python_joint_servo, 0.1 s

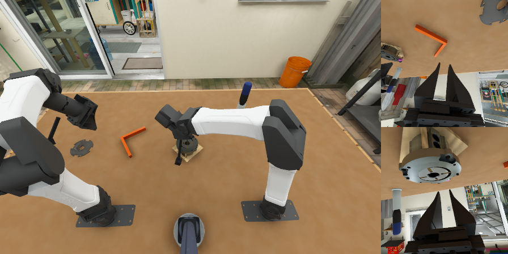R joints 58 16 100 36 131 49, 356 13 854, 75 -4 -66, 4 100 -2, 22. L joints -24 -4 97 72 64 -60, 342 380 932, 38 -32 -87, 63 78 -1, 20. Camera -82 -2 1403, 66 -2 -75, -3 -100 0
right.servo_j([1.015, 0.281, 1.743, 0.620, 2.283, 0.855])
right.gripper.move(0.022)
left.servo_j([-0.421, -0.063, 1.697, 1.260, 1.109, -1.042])
left.gripper.move(0.020)

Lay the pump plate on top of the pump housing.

right.servo_j([1.003, 0.259, 1.727, 0.650, 2.268, 0.826])
left.servo_j([-0.426, -0.043, 1.666, 1.280, 1.124, -1.030])
left.gripper.move(0.025)
